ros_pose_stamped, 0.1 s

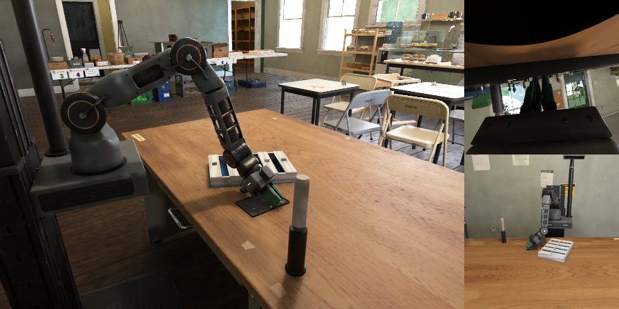R 544 -218 26, 39 -70 -60, 87 49 0, 6. Base. Camera 103 -921 514, 36 85 -38, 92 -39 -2
pose: {position: {x: 0.5440, y: -0.2179, z: 0.0258}, orientation: {x: 0.454, y: 0.771, z: -0.225, w: 0.386}}
gripper: {position: 0.0060}
base: {forward: 0.0000, left: 0.0000, turn_left: 0.000}

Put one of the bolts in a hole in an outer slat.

pose: {position: {x: 0.5442, y: -0.2169, z: 0.0339}, orientation: {x: 0.463, y: 0.771, z: -0.224, w: 0.376}}
gripper: {position: 0.0000}
base: {forward: 0.0002, left: 0.0000, turn_left: 0.000}
